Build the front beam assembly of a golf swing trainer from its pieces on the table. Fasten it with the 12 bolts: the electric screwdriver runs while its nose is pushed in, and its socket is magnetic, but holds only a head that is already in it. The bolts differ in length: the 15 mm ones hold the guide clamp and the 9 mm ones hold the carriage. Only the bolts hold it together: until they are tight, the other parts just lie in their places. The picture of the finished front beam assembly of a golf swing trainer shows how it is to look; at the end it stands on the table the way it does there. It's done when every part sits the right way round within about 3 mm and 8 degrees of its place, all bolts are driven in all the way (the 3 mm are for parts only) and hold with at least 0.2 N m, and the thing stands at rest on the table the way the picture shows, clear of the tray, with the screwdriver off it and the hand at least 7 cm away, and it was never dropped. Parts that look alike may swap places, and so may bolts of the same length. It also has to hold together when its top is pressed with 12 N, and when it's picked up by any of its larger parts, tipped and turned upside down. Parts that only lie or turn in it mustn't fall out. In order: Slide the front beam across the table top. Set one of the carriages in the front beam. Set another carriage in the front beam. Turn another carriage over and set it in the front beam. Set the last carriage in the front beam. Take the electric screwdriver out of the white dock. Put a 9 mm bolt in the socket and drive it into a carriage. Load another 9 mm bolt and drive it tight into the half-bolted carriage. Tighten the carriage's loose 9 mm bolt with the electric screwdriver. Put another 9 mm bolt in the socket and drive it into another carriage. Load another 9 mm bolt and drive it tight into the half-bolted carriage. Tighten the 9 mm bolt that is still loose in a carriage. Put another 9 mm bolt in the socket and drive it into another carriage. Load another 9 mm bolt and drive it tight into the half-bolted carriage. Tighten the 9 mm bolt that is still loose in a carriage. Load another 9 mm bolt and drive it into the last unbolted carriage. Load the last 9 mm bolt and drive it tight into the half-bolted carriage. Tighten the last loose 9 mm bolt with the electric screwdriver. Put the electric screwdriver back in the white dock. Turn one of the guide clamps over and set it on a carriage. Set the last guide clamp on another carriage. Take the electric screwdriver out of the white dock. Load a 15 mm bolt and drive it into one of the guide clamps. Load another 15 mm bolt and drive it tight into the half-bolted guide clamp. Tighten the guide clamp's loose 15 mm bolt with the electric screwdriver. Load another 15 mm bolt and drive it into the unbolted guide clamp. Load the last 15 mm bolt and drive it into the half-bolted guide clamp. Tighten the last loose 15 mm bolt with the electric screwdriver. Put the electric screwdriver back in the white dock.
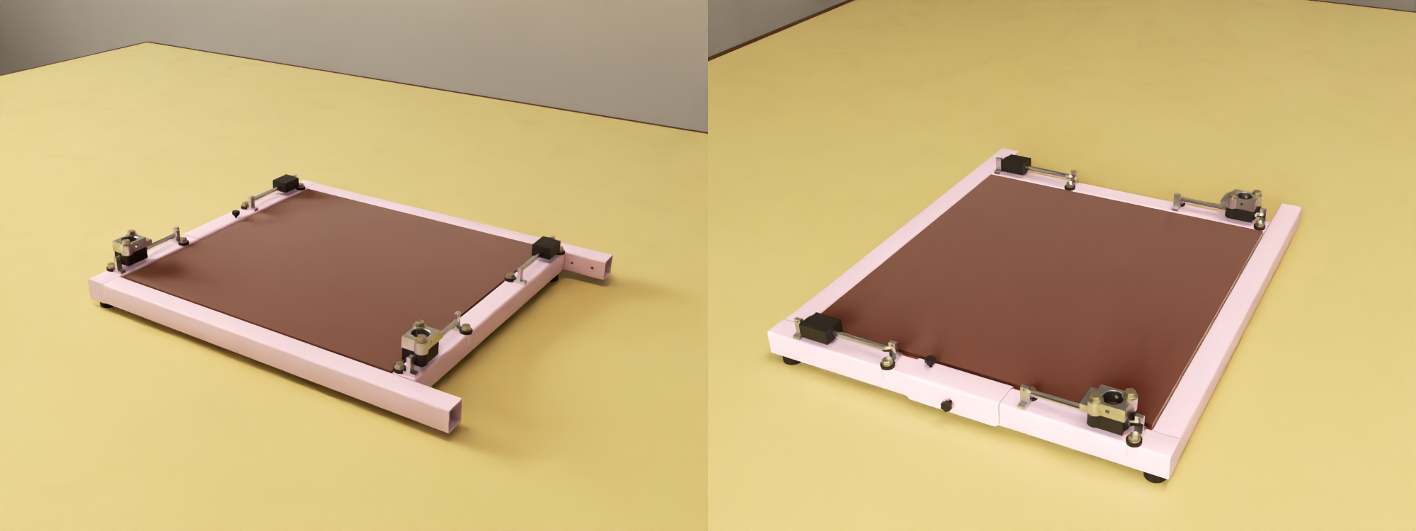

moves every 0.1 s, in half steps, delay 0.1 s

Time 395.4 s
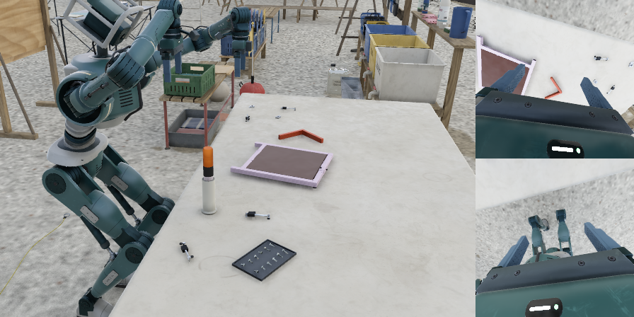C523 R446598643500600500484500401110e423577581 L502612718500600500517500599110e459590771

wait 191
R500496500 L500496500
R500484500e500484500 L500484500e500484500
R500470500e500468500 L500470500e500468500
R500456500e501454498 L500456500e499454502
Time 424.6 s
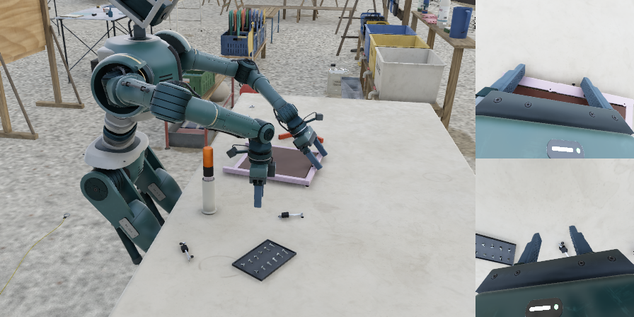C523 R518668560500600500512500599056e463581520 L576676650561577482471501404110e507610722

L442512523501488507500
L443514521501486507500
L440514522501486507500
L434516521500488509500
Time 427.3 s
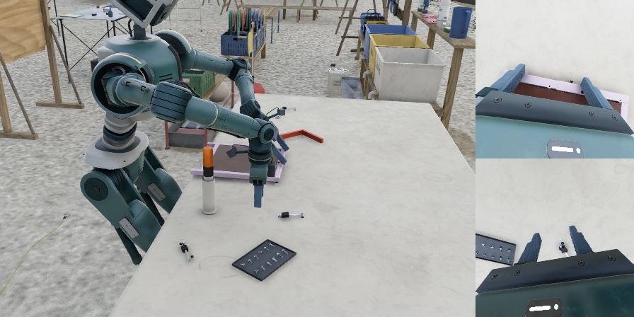C523 R518668560500600500512500599056e463581520 L546673656561579490484501401110e501610734

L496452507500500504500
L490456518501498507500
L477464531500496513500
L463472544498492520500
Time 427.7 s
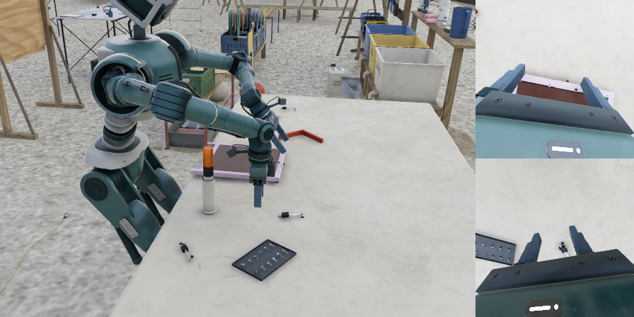C523 R518668560500600500512500599056e463581520 L544663659558581491484500401110e499605738

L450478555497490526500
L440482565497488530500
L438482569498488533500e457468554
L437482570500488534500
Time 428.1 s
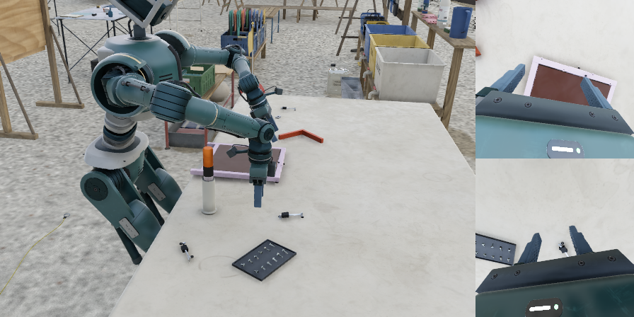C523 R518668560500600500512500599056e463581520 L533658671542591493493496400110e491599749

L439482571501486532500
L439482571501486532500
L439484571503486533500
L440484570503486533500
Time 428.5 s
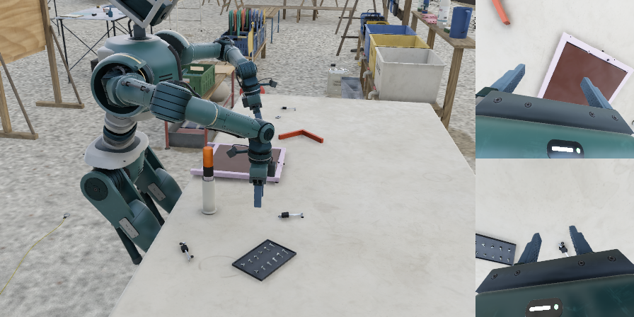C523 R518668560500600500512500599056e463581520 L519654686520598496503495400110e480595760

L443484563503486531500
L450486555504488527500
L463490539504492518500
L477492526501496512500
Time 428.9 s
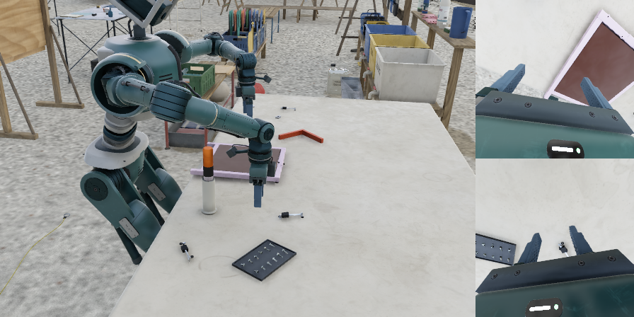C523 R518668560500600500512500599056e463581520 L508651699500600499513499401110e470593765

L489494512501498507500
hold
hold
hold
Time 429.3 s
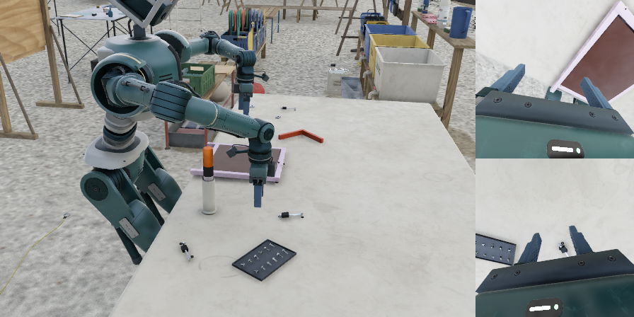C523 R518668560500600500512500599056e463581520 L505649701496600499515500401110e469592766

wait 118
R502500501
R508500502500496500500
R521498502500492500500
R537498504502486501500
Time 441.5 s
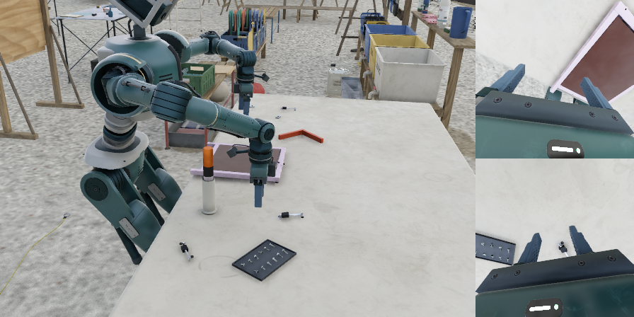C523 R519668561500600500510500599056e464581521 L506650701496600499515500401110e469592766

R554498504500480500500
R570500506500476500500
R574500506500474500500
R568500505501476498500
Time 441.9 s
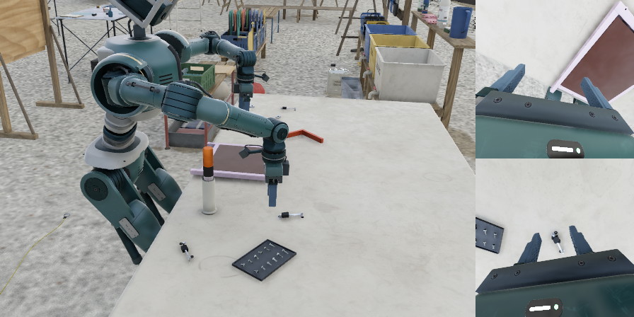C523 R531668562499600501495499600056e473583528 L506650701496600499515500401110e469592766

R555500503501480498500
R536502501500486500500
R521500502
hold
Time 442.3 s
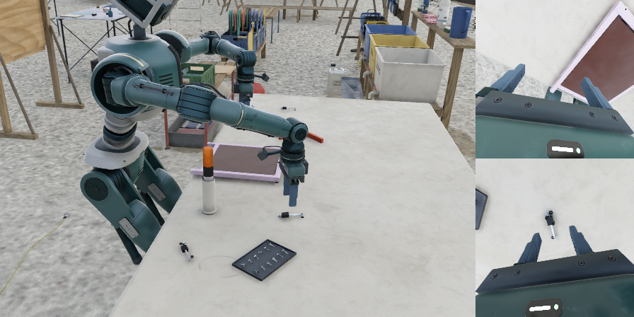C523 R542668562499600501482499598056e478586533 L506650701496600499515500401110e469592766

hold
hold
R501500498
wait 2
R500500500500498500500
